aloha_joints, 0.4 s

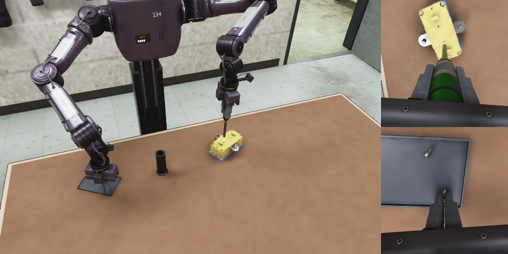R joints 61 43 -80 69 -69 -18 135, 541 -303 776, 7 -3 -100, 43 90 0, 2. L joints 112 45 -118 105 -72 12 58, 476 214 977, 0 -3 -100, 100 0 0, 29. Torso joints 757. Base. Camera 1359 -214 1736, -72 23 -65, 31 95 -1
[1.960, 0.790, -2.067, 1.837, -1.265, 0.215, 1.016, 0.27, 1.063, 0.758, -1.398, 1.196, -1.201, -0.322, 2.364, 0.02, 0.757, 0.000, 0.000, 0.000]

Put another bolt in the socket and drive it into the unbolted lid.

[1.961, 0.790, -2.067, 1.836, -1.266, 0.216, 1.016, 0.00, 1.064, 0.755, -1.398, 1.194, -1.203, -0.322, 2.364, 0.00, 0.757, 0.000, 0.000, 0.000]
